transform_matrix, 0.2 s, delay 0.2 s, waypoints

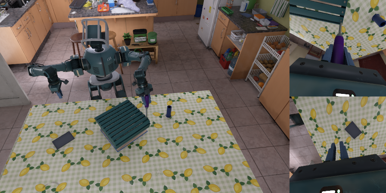R 390 -351 351, 0 0 -100, 99 -17 0, 14. L 662 217 352, 36 11 -93, -30 95 -1, 31. Base. Camera 1519 -70 1283, -69 22 -70, 32 95 -2
right matrix: 0.169 0.986 0.003 0.390 0.986 -0.169 0.001 -0.351 0.002 0.003 -1.000 0.351; gripper: 0.014
left matrix: -0.883 -0.302 0.359 0.662 -0.282 0.953 0.107 0.217 -0.374 -0.007 -0.927 0.352; gripper: 0.031
base: 0.000 0.000 0.000

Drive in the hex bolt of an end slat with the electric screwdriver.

right matrix: 0.169 0.986 0.004 0.391 0.986 -0.169 0.001 -0.351 0.002 0.003 -1.000 0.351
left matrix: -0.883 -0.302 0.359 0.654 -0.282 0.953 0.107 0.213 -0.375 -0.007 -0.927 0.349; gripper: 0.000
